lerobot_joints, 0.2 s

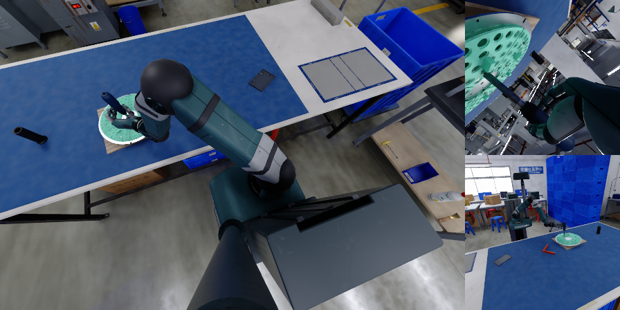R joints -47 45 109 -65 -89, 556 476 150, 99 17 -1, -17 99 1, 24, tips 15 28 124, 21 67 125, 4 68 124. Torso joints 535. Base. Camera -8 154 701, 34 -12 -93, -33 -95 0
{"j1.pos": -46.7, "j2.pos": 45.3, "j3.pos": 109.4, "j4.pos": -64.9, "j5.pos": -89.1, "grip.pos": 25, "thumb_x.pos": 14.8, "thumb_y.pos": 28.5, "thumb_z.pos": 123.7, "index_x.pos": 20.8, "index_y.pos": 66.9, "index_z.pos": 124.9, "middle_x.pos": 4.0, "middle_y.pos": 68.0, "middle_z.pos": 124.4, "t1.pos": 534.9, "forward.pos": 0.0, "left.pos": 0.0, "turn_left.pos": 0.0}

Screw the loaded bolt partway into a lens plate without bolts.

{"j1.pos": -46.7, "j2.pos": 45.1, "j3.pos": 109.4, "j4.pos": -64.5, "j5.pos": -89.1, "grip.pos": 9, "thumb_x.pos": 18.7, "thumb_y.pos": 53.6, "thumb_z.pos": 114.7, "index_x.pos": 20.3, "index_y.pos": 49.0, "index_z.pos": 118.9, "middle_x.pos": 4.5, "middle_y.pos": 59.9, "middle_z.pos": 121.6, "t1.pos": 534.8, "forward.pos": 0.0, "left.pos": 0.0, "turn_left.pos": 0.0}
